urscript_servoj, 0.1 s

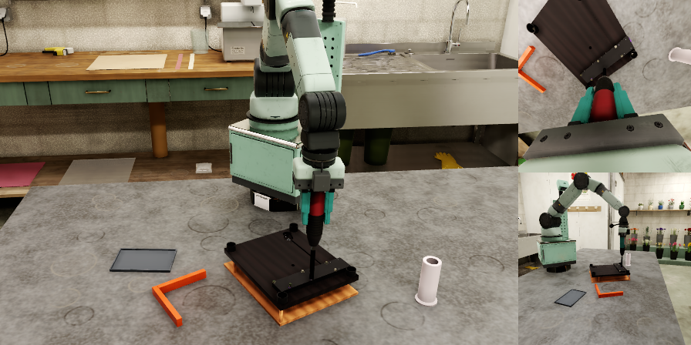R joints -41 42 8 89 -8 49 10, 371 363 217, 0 -1 -100, -68 74 -1, 34. Camera 1141 840 712, -71 -58 -40, -63 78 0
servoj([-0.7232, 0.7378, 0.1424, 1.5596, -0.1389, 0.8525, 0.1786])
rq_move(164)

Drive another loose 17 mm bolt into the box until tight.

servoj([-0.7237, 0.7422, 0.1409, 1.5610, -0.1402, 0.8488, 0.1796])
rq_move(251)
